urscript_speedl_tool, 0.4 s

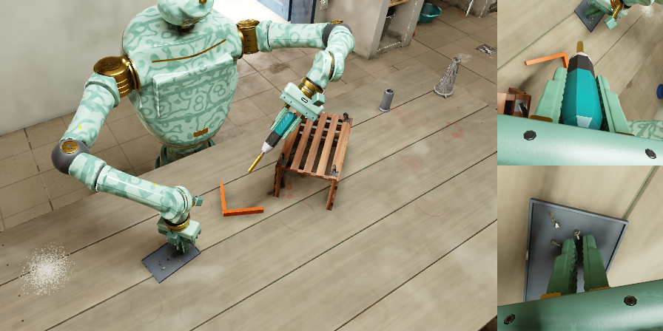R -188 1016 647, 0 100 0, 93 0 -36, 8. L 90 714 823, -57 75 -35, -82 -47 32, 29. Base. Camera 1038, 0 72 70, 100 -1 0

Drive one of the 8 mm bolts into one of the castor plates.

speedl(in_tool([0.001, -0.002, 0.016, 0.00, 0.00, -0.03]), a=5) # right
rq_move(234) # right
speedl(in_tool([0.000, 0.000, 0.000, 0.00, 0.00, 0.00]), a=5) # left
rq_move(255) # left
set_base([0.000, 0.000, 0.000])
